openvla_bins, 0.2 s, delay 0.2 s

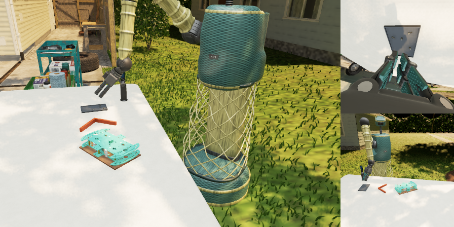R -411 -120 1509, -67 68 29, 2 41 -91, 10. Base. Camera 599, 3 -92 -40

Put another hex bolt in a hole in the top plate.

135 131 130 127 121 149 24 128 128 128
